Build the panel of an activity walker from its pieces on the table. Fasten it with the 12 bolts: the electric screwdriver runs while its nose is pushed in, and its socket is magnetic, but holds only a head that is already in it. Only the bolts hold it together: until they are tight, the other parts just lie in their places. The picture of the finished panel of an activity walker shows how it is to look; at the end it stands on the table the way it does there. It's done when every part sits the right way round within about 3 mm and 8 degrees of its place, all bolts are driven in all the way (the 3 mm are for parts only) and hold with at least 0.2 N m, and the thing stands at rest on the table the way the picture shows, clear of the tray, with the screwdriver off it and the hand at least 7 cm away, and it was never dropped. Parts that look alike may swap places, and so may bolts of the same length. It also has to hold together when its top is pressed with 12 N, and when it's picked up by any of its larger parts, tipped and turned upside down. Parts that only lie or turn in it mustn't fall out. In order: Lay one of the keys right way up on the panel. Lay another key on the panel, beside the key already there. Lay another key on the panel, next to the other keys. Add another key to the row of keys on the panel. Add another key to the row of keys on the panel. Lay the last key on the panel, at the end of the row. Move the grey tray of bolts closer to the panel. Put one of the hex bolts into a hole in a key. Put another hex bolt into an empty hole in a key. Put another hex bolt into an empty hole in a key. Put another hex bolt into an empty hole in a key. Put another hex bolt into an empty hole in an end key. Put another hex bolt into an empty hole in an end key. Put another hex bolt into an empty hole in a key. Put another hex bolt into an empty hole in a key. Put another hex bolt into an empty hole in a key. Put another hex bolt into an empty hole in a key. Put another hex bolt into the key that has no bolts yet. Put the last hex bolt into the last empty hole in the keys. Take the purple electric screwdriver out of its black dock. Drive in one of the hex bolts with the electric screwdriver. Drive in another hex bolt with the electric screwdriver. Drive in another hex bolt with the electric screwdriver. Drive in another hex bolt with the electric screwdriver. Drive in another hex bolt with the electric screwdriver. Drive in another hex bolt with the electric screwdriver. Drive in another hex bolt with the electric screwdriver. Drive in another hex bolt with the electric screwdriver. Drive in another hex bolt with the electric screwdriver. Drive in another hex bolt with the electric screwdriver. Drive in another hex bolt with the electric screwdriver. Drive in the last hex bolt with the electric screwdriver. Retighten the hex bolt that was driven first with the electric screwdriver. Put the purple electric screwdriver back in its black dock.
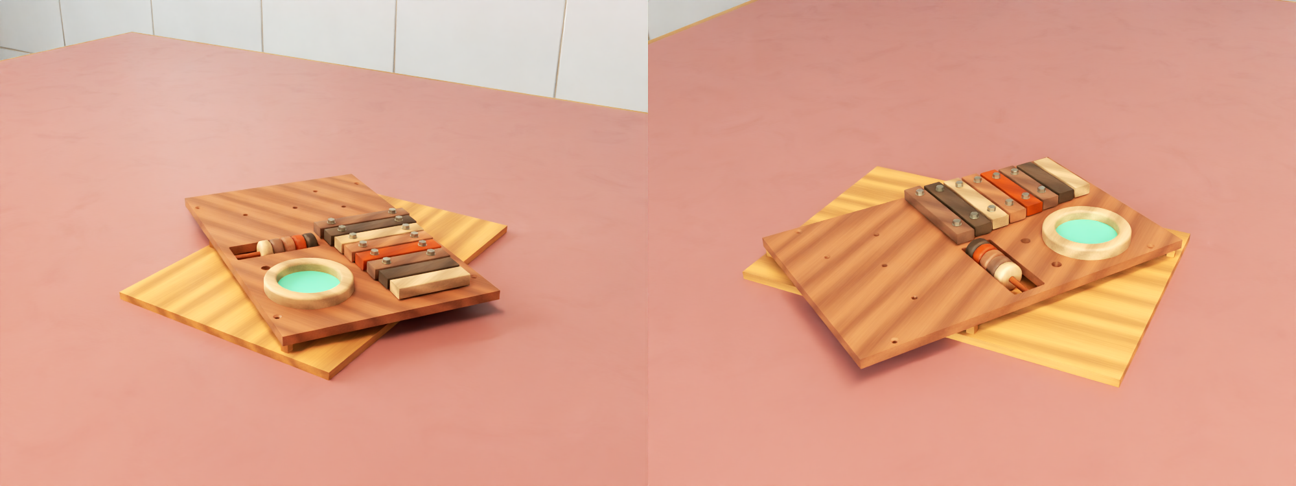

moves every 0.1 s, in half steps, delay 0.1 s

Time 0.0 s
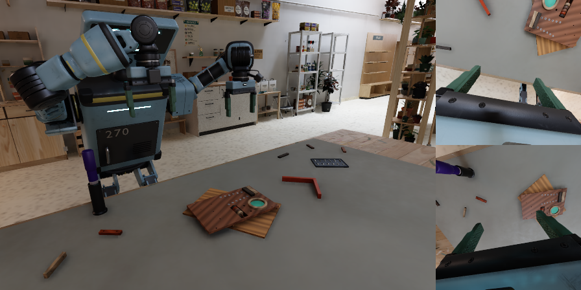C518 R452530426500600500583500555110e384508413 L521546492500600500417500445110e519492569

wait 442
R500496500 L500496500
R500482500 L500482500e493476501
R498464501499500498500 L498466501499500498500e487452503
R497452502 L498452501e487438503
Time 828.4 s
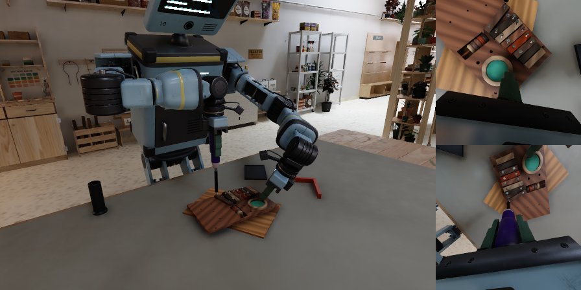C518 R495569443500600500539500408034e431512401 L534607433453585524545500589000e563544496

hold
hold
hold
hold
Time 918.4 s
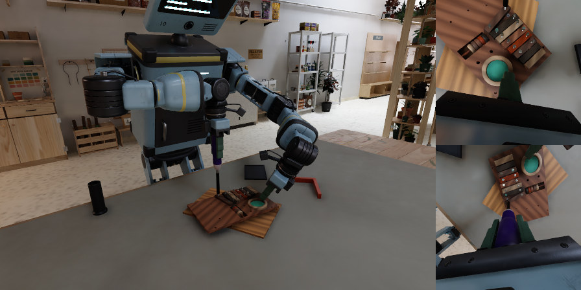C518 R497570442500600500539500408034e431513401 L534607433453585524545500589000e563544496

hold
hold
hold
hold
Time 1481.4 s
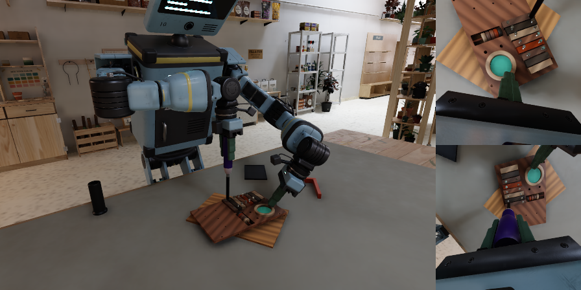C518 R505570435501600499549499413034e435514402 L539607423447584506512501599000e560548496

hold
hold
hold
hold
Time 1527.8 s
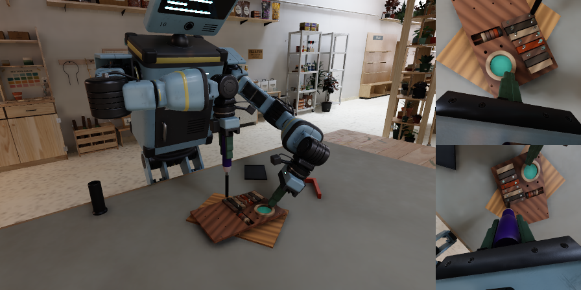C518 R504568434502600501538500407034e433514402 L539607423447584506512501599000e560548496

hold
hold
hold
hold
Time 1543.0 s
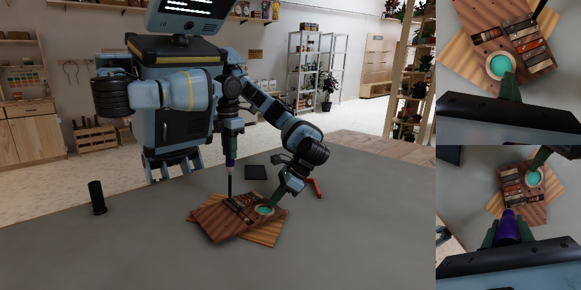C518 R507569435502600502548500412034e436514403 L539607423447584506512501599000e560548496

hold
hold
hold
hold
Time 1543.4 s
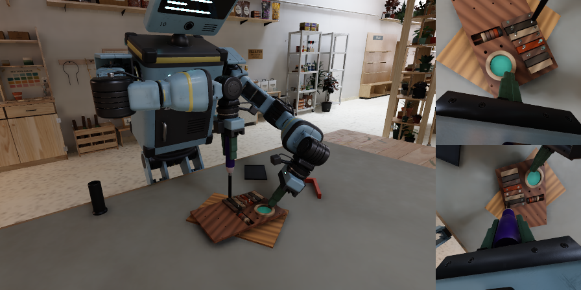C518 R507569435502600502548500412034e436514403 L539607423447584506512501599000e560548496

hold
hold
hold
hold
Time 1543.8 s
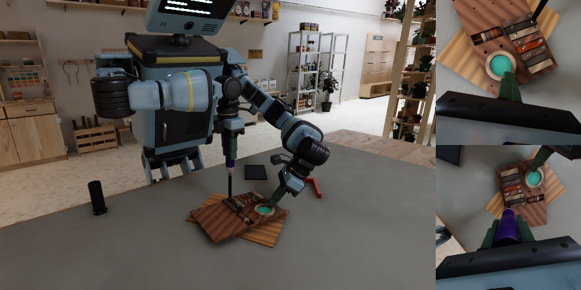C518 R507569435502600502548500412034e436514403 L539607423447584506512501599000e560548496

hold
hold
hold
hold
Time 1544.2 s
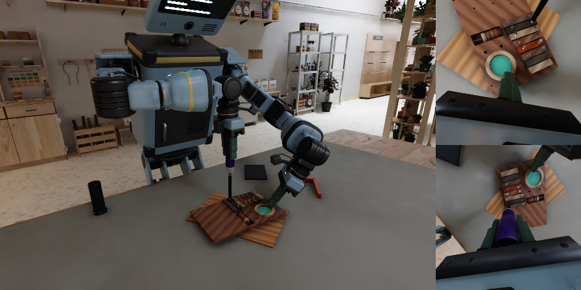C518 R507569435502600502548500412034e436514403 L539607423447584506512501599000e560548496

hold
hold
hold
hold
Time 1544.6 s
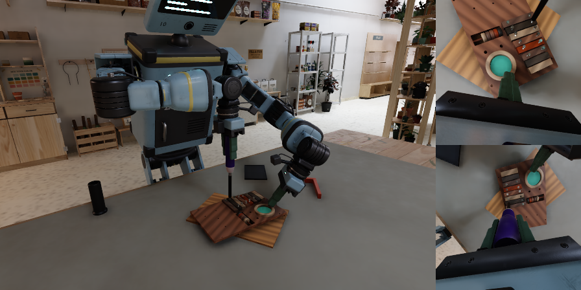C518 R507569435502600502548500412034e436514403 L539607423447584506512501599000e560548496

hold
hold
hold
hold
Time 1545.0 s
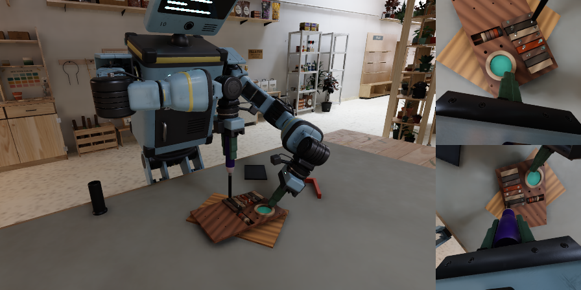C518 R507569435502600502548500412034e436514403 L539607423447584506512501599000e560548496

hold
hold
hold
hold
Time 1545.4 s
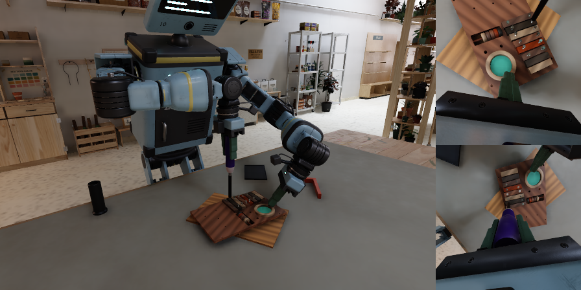C518 R507569435502600502548500412034e436514403 L539607423447584506512501599000e560548496

hold
hold
hold
hold
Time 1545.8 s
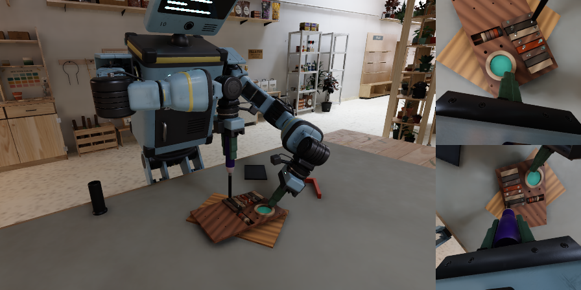C518 R507569435502600502548500412034e436514403 L539607423447584506512501599000e560548496

hold
hold
hold
hold
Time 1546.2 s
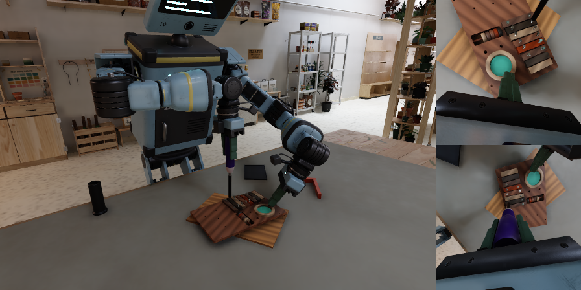C518 R507569435502600502548500412034e436514403 L539607423447584506512501599000e560548496

hold
hold
hold
hold
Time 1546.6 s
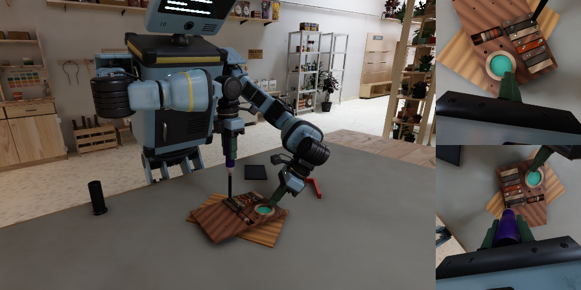C518 R507569435502600502548500412034e436514403 L539607423447584506512501599000e560548496

hold
hold
R502500499
hold
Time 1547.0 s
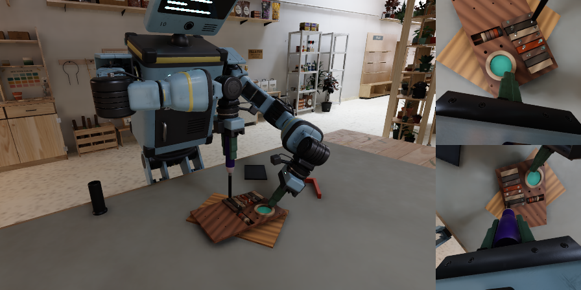C518 R507569435502600502548500412034e436514403 L539607423447584506512501599000e560548496

R502502499
hold
hold
hold
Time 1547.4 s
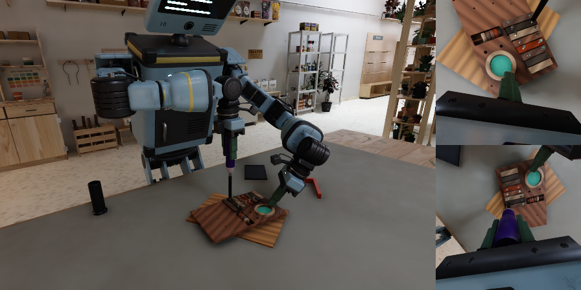C518 R507569435502600502548500412034e436514403 L539607423447584506512501599000e560548496

hold
hold
hold
hold
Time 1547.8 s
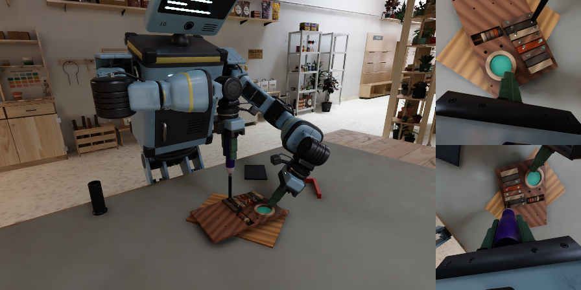C518 R507569435502600502548500412034e436514403 L539607423447584506512501599000e560548496

hold
hold
hold
hold
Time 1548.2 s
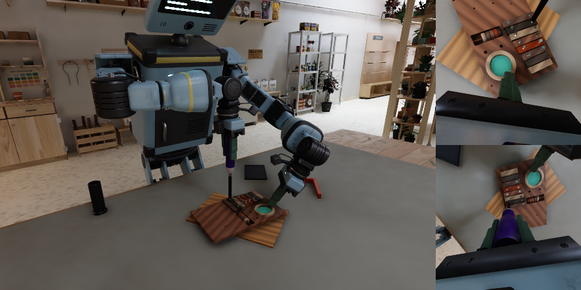C518 R507569435502600502548500412034e436514403 L539607423447584506512501599000e560548496

hold
hold
hold
hold
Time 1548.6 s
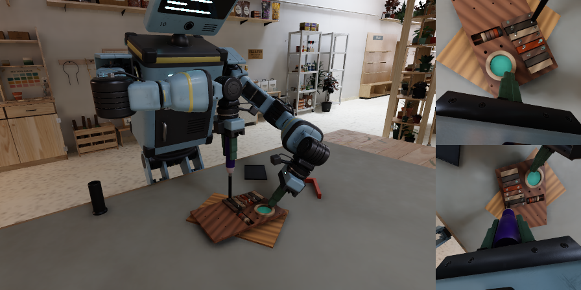C518 R507569435502600502548500412034e436514403 L539607423447584506512501599000e560548496

hold
hold
hold
hold
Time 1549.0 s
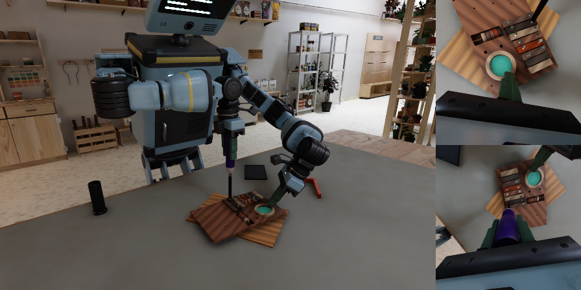C518 R507569435502600502548500412034e436514403 L539607423447584506512501599000e560548496

hold
hold
hold
hold
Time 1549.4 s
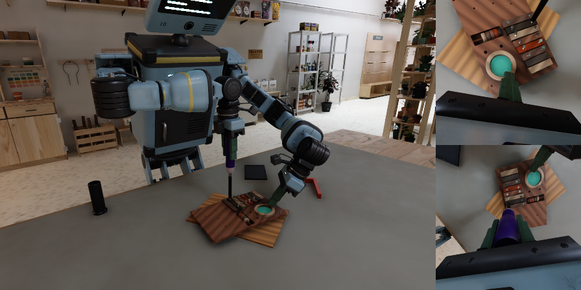C518 R507569435502600502548500412034e436514403 L539607423447584506512501599000e560548496

hold
hold
hold
hold
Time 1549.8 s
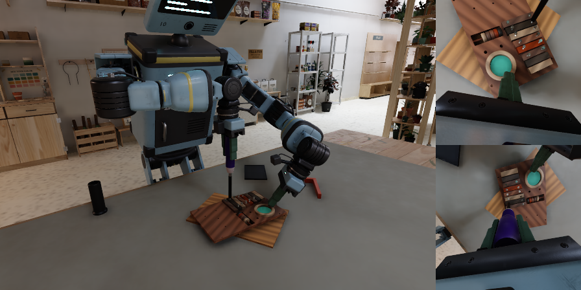C518 R507569435502600502548500412034e436514403 L539607423447584506512501599000e560548496

hold
hold
hold
hold
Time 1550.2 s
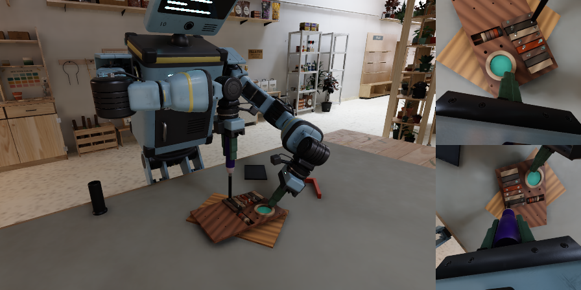C518 R507569435502600502548500412034e436514403 L539607423447584506512501599000e560548496

hold
hold
hold
hold
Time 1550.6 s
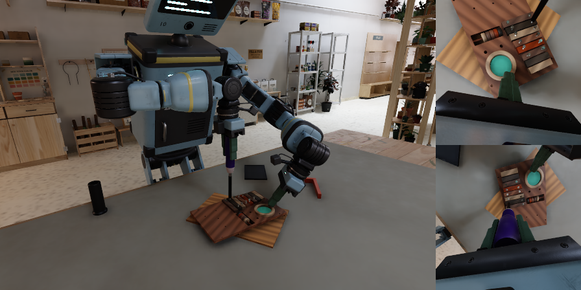C518 R507569435502600502548500412034e436514403 L539607423447584506512501599000e560548496

hold
hold
hold
hold
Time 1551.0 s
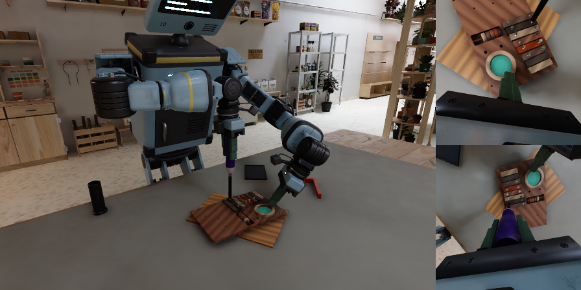C518 R507569435502600502548500412034e436514403 L539607423447584506512501599000e560548496

hold
hold
hold
hold
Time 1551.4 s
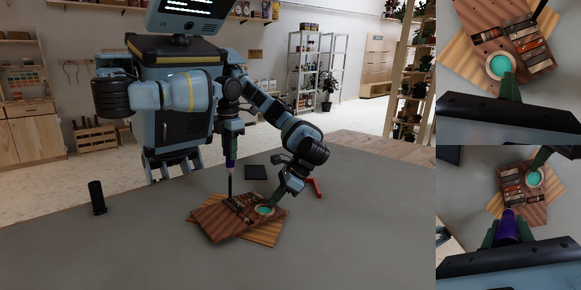C518 R507569435502600502548500412034e436514403 L539607423447584506512501599000e560548496

hold
hold
hold
hold
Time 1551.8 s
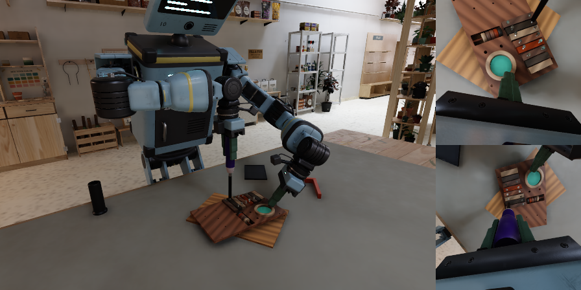C518 R507569435502600502548500412034e436514403 L539607423447584506512501599000e560548496

hold
hold
hold
hold
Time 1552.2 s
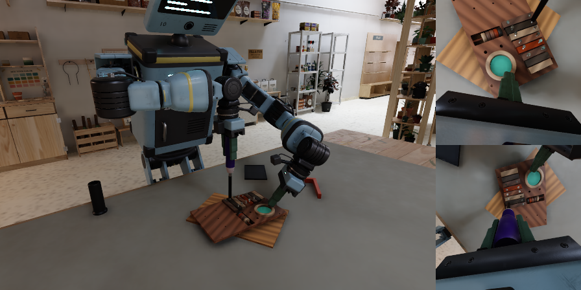C518 R507569435502600502548500412034e436514403 L539607423447584506512501599000e560548496

hold
hold
hold
hold
